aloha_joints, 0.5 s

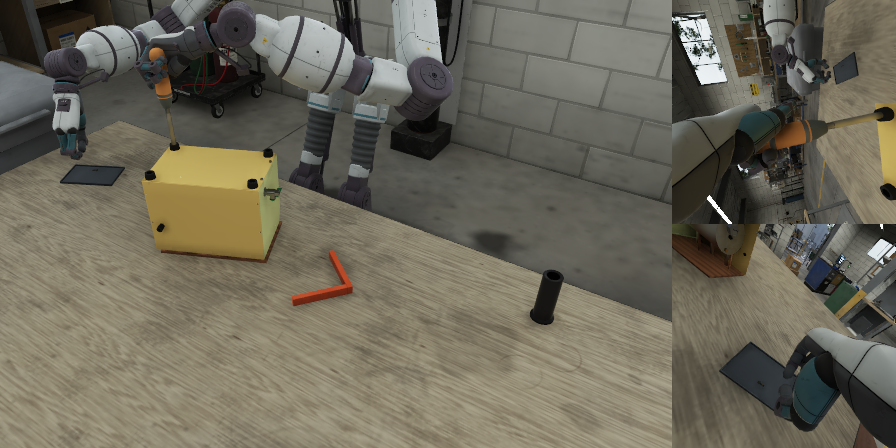R joints 30 45 -9 89 62 -63 -27, 687 -454 53, 0 0 -100, 87 50 0, 2, tips 24 42 133, 27 75 135, 9 54 93. L joints 66 30 -49 107 56 -44 -66, 783 -64 370, 86 -23 -45, 23 97 -6, 0, tips 86 -117 98, 31 -39 87, 7 -41 72. Torso joints 523. Base. Camera 1609 871 856, -71 -39 -58, -48 88 0
[1.159, 0.521, -0.847, 1.863, 0.971, -0.764, -1.159, 0.00, 0.086, -0.117, 0.098, 0.031, -0.039, 0.087, 0.007, -0.041, 0.072, 0.530, 0.787, -0.158, 1.547, 1.087, -1.097, -0.478, 0.02, 0.024, 0.042, 0.133, 0.027, 0.075, 0.135, 0.009, 0.054, 0.093, 0.523, 0.000, 0.000, 0.000]

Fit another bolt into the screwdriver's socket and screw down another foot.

[1.180, 0.538, -0.873, 1.863, 0.980, -0.747, -1.144, 0.00, 0.084, -0.118, 0.099, 0.032, -0.040, 0.081, 0.007, -0.046, 0.069, 0.530, 0.787, -0.158, 1.549, 1.086, -1.097, -0.477, 0.02, 0.024, 0.042, 0.133, 0.027, 0.074, 0.135, 0.009, 0.054, 0.093, 0.523, 0.000, 0.000, 0.000]
